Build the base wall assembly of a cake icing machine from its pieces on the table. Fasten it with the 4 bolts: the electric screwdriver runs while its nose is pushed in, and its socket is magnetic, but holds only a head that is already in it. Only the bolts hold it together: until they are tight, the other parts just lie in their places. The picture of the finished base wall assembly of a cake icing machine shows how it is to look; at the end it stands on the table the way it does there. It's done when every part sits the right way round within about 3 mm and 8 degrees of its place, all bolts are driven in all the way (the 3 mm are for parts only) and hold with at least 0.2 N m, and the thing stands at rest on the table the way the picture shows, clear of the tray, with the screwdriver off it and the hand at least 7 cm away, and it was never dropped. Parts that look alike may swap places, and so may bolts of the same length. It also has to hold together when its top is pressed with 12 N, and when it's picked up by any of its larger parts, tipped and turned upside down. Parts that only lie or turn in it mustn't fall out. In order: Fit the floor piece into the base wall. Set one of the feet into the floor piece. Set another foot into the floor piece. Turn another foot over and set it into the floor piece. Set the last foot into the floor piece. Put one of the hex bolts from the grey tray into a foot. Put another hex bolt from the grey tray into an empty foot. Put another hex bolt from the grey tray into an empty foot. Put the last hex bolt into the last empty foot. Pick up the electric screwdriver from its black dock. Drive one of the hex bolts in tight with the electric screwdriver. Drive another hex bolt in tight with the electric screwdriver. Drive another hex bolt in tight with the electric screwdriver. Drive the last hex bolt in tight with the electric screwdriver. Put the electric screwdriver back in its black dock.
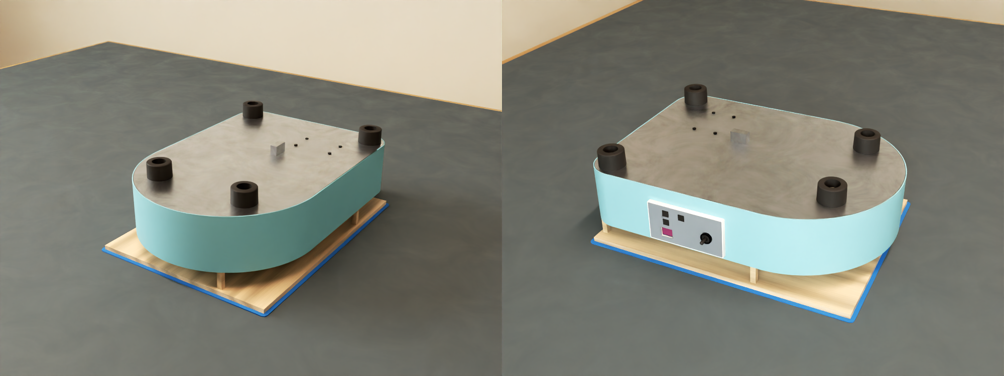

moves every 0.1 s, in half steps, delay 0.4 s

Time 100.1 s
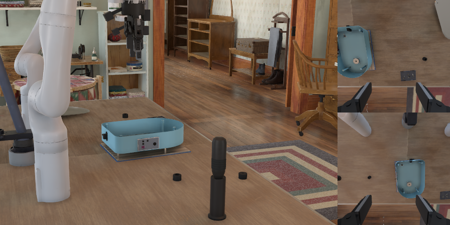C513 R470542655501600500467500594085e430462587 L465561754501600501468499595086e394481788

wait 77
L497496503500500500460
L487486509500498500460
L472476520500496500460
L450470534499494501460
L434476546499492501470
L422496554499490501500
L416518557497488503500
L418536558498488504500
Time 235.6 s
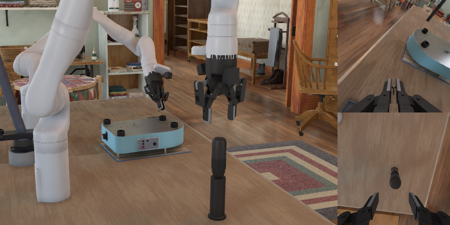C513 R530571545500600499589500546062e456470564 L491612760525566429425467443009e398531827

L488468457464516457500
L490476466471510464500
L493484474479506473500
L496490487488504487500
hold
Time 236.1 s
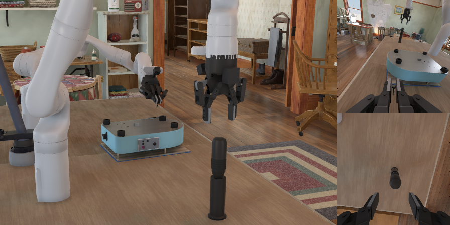C513 R530571545500600499589500546062e456470564 L487603748525528407405488471009e391566836

L500498500499500499500
L499502499
hold
hold
hold
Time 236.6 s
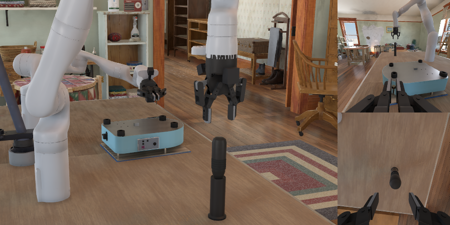C513 R530571545500600499589500546062e456470564 L486600743524511404403500476009e391577836

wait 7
L502500496
L504500483
L506500465
L513500445
L515500430
L516498419499500501500
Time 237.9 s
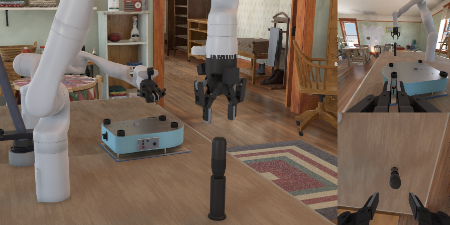C513 R530571545500600499589500546062e456470564 L486600742524511404403501476009e391577835

L517498420
L515502430
L514504444501500501500
L510512467
L505518482
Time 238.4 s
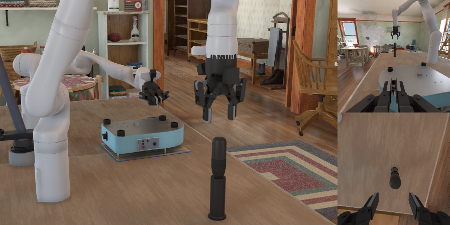C513 R530571545500600499589500546062e456470564 L490600725524511403403500476009e400578832

L503522494
L501520499
L501516504
L500510503
L501508501
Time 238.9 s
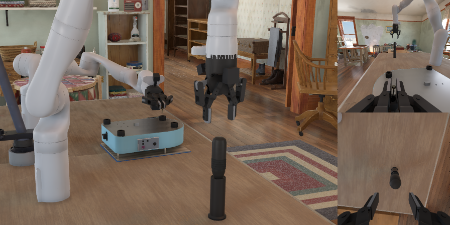C513 R530571545500600499589500546062e456470564 L492603714523511403403499477009e406580829

L501508501
L501504501
hold
hold
hold
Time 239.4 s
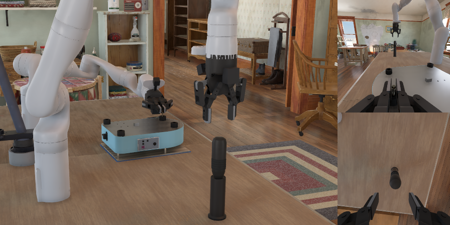C513 R530571545500600499589500546062e456470564 L493606715524511404403499476009e406583829

hold
hold
hold
L497500500
hold
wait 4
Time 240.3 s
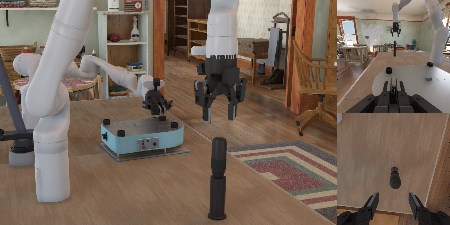C513 R530571545500600499589500546062e456470564 L492606715524511403403499476009e406583829

hold
hold
L501500499
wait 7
L500502500
L500506500
L500508500
hold
hold
hold
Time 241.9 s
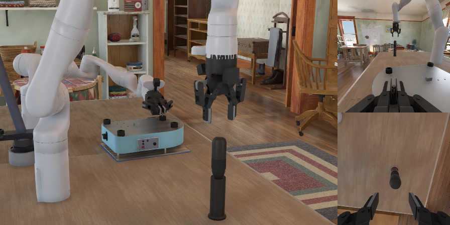C513 R530571545500600499589500546062e456470564 L493607715524511403403500476009e406583829

hold
hold
hold
L503500500
hold
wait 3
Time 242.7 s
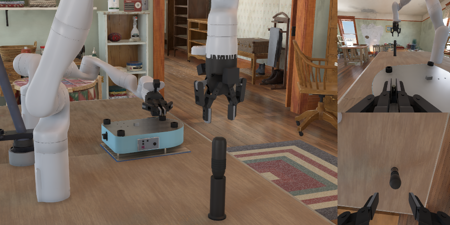C513 R530571545500600499589500546062e456470564 L493608715524511403403499476009e406584829

hold
hold
L500500500500500500505
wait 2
L500498500500500500497
L500496500500500500511
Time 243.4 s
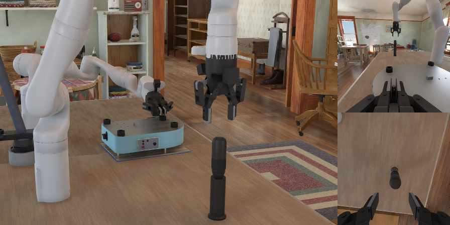C513 R530571545500600499589500546062e456470564 L493608715524511403403499476009e406584829

hold
hold
hold
hold
hold
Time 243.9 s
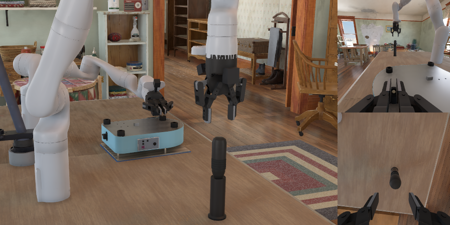C513 R530571545500600499589500546062e456470564 L493607715524511403403499476014e406583829

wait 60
L500494500
L500482500
L500472508504500496487
L499476525518502487500
L498486542530506476500
L496496552538512471500
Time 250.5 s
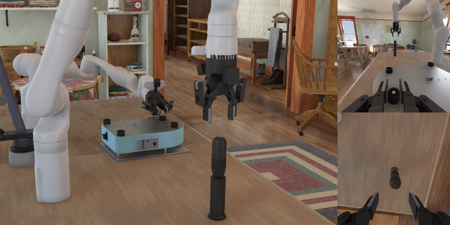C513 R530571545500600499589500546062e456470564 L493606715523511403403499476025e406582829

L497502559544516468500
L497502565548520467500
L494504562547522468500
L495504563545526470500
L495504563547530471500
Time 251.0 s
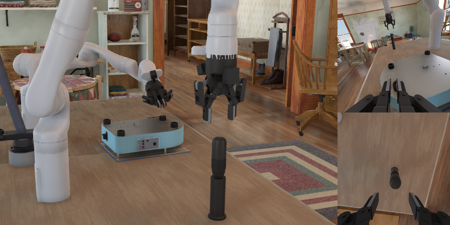C513 R530571545500600499589500546062e456470564 L492602726521533408404526487012e404563831

L495500563545532473500
L494502562544534474500
L495504563542536478500
L494502562542540481500
L494504565542542484500
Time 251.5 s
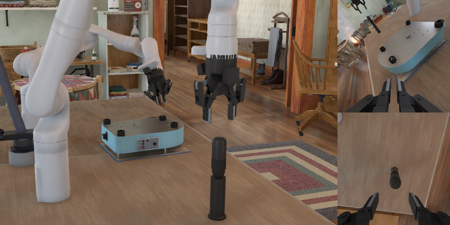C513 R530571545500600499589500546062e456470564 L490603743515564424417550526012e405542828

L495508563540544485500
L495512566540546488500
L497514565540548491500e533478471
L497516565539548495500
L494524562537550499500
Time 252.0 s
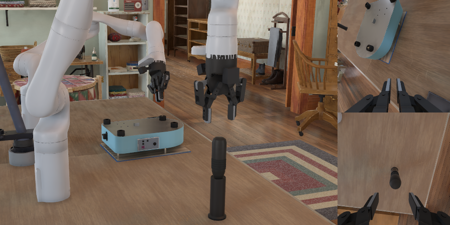C513 R530571545500600499589500546062e456470564 L489604760506586449445545570012e409530822

L494530565535550500500
L495538563532550503500
L495548561529546506500
L495552548525538507500
L497546532518526505500
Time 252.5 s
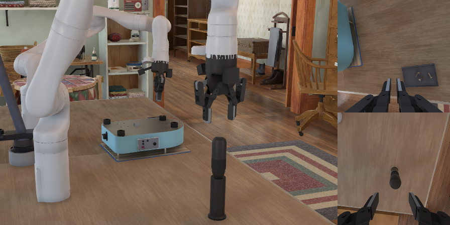C513 R530571545500600499589500546062e456470564 L487609778495598481486519597012e417526815

L498532515511516503500
hold
L500506500
hold
hold
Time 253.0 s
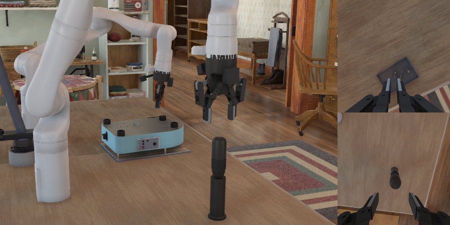C513 R530571545500600499589500546062e456470564 L486620790488599502516500599012e423528812

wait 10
L496510501
L491524502
L487536504e496524514
L489538502
L491532502
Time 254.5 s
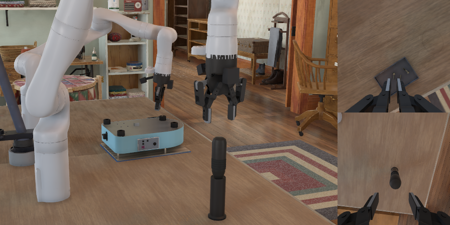C513 R530571545500600499589500546062e456470564 L486621790488599503516499599012e424528812

L493526501
L497516500
L500510500
L500508500
L500508500
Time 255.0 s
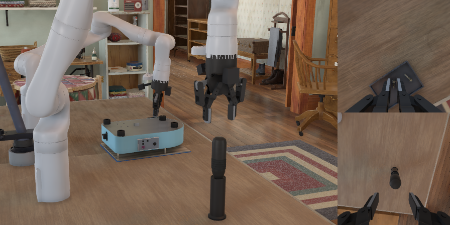C513 R530571545500600499589500546062e456470564 L484630790487599503516499599012e423533815

L500508500
L500506500
L500504500
L500504500
hold
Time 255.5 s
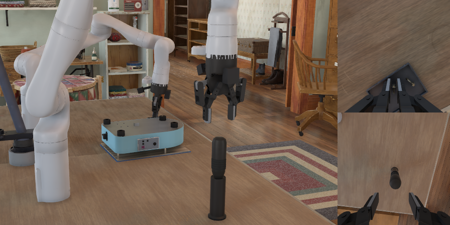C513 R530571545500600499589500546062e456470564 L483632790487599503516499599012e423535815

hold
hold
hold
L500504500500500500495
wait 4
L500504500500500500497
hold
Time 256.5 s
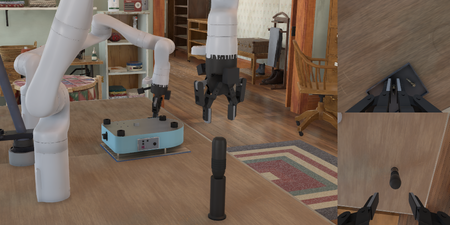C513 R530571545500600499589500546062e456470564 L484633790487599503516500599009e423535815

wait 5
L500494500
L500482500
L496470490496494501500
L490468477488484505500
L480470456480474510500
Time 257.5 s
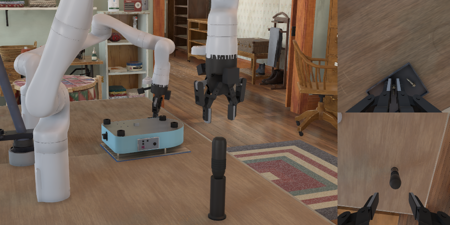C513 R530571545500600499589500546062e456470564 L484633790487599503516500599009e423535815

L471470435472464517500
L467470425468458524500e498526513
L464470422464456529500
L463468423464456532500
L463468420466458534500
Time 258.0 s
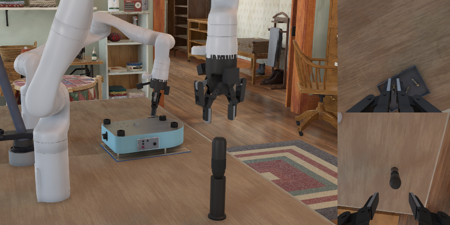C513 R530571545500600499589500546062e456470564 L480625783483598490502511599009e422533815

L463466420467462538500
L465466419468464542500
L465466419468464545500
L463468420469466547500
L463468420470472551500
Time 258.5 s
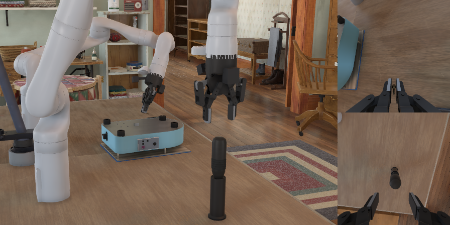C513 R530571545500600499589500546062e456470564 L471616762469582452458533584009e421541819

L465466419470476554500
L467468422472478552500
L467468427475482550500
L471472440478486544500
L478480455483490534500e495546507
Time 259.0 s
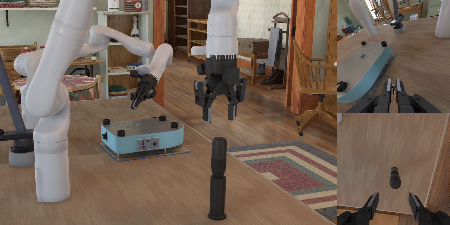C513 R530571545500600499589500546062e456470564 L462607741459550424423525558009e420551821

L489488475489494521500
L495494488
L499500499499500501500
L500502500
hold
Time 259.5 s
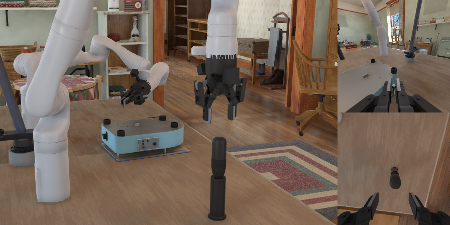C513 R530571545500600499589500546062e456470564 L454600725456518412410501544009e420562823

hold
hold
hold
hold
hold
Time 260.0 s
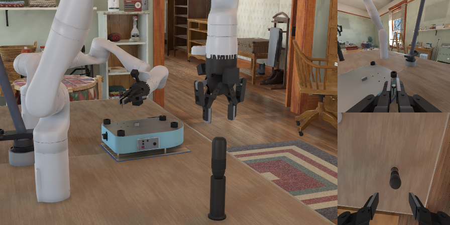C513 R530571545500600499589500546062e456470564 L454600724456516411410501544009e420562823

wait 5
L496500490
L489500475
L478500458
L472500442
L467500430
L463498426
L465500434
L472504448
